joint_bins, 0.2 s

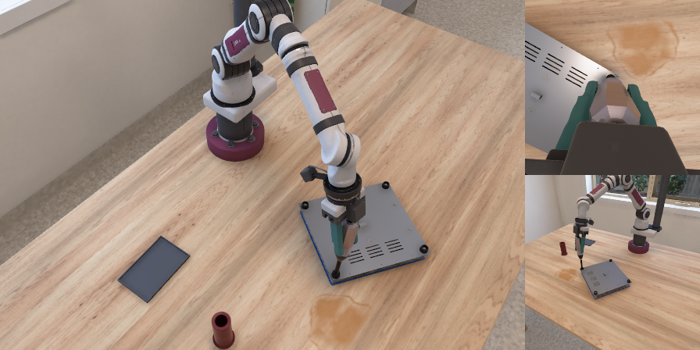R joints 25 36 82 -10 56 -32, 479 -203 175, 24 -4 -97, -17 -99 0, 33. Camera 638 -694 986, -39 50 -77, 78 62 1

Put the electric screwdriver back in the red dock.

129 124 124 124 138 128 0
